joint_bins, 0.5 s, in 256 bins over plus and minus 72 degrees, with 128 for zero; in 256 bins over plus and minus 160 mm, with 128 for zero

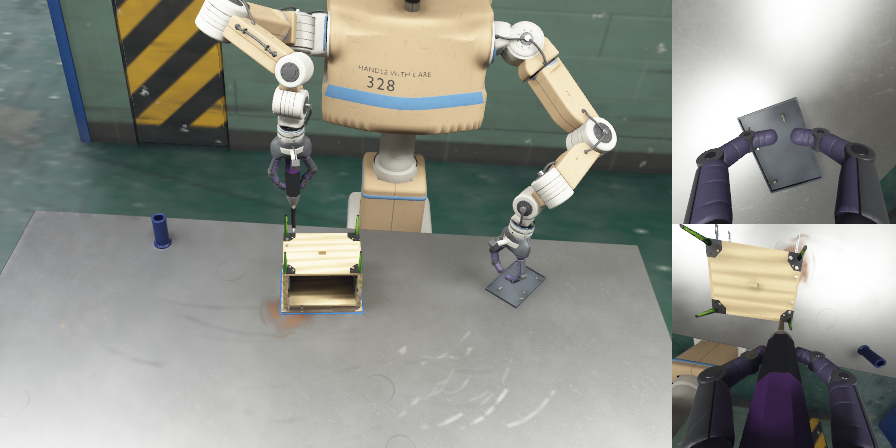R joints 129 34 -126 118 -65 24 -112, 341 -269 306, -5 -1 -100, 18 -98 0, 26, tips 0 -25 146, 0 17 146. L joints 44 42 -61 92 -76 -30 158, 359 277 52, 8 -11 -99, -84 -54 0, 13, tips 0 15 130, 0 -15 131. Torso joints 580. Base. Camera 1726 -138 1416, -75 -1 -66, -4 100 3

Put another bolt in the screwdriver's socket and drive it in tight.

125 128 127 128 129 125 128 22 128 128 128 128 128 128 128 128 128 128 128 128 128 26 128 128 128 128 128 128 128 128 128 128
